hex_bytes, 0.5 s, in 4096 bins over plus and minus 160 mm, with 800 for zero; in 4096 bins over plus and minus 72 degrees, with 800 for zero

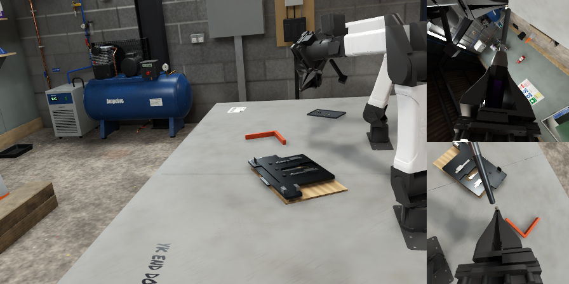R 281 319 1441, -53 72 -46, -82 -29 49, 2. L 260 220 1341, -52 16 84, -68 52 -51, 30. Camera 540, -3 32 95, 100 10 0

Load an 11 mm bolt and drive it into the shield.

8217E380B8038127F6FFF805802802800800800BCA
